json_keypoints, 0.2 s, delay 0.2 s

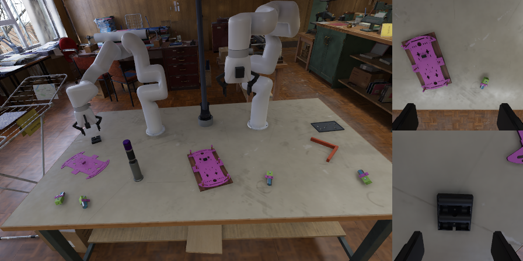R 128 -708 76, 0 0 -100, 50 -86 0, 78. L 365 141 369, 0 0 -100, 0 100 0, 89. Camera 1165 10 724, -83 -6 -55, -2 100 -8
{"right": {"points": [127.6, -708.0, 196.3, 103.2, -665.9, 76.2, 152.5, -750.6, 76.4]}, "left": {"points": [365.2, 141.1, 489.3, 365.3, 195.5, 369.3, 365.3, 86.5, 369.3]}}

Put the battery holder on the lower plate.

{"right": {"points": [132.6, -699.1, 159.7, 109.5, -655.8, 39.7, 156.1, -742.0, 39.7]}, "left": {"points": [365.2, 141.0, 489.3, 365.4, 195.4, 369.3, 365.3, 86.4, 369.4]}}
